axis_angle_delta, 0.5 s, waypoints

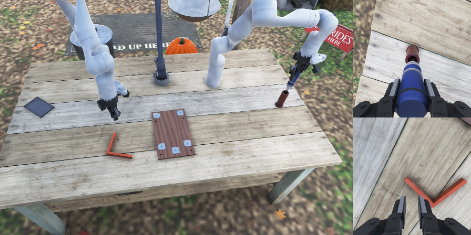R 400 -272 932, 1 0 -100, 87 50 1, 18. L 298 688 1002, -1 1 -100, 34 -94 -1, 34. Camera 1171 -114 1844, -61 12 -78, 15 99 3

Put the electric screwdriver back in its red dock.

right position: 0.0 0.0 0.0
left position: -0.1 0.0 -3.2; rotation: 0.95 0.26 0.18 0.1; gripper: 0.0
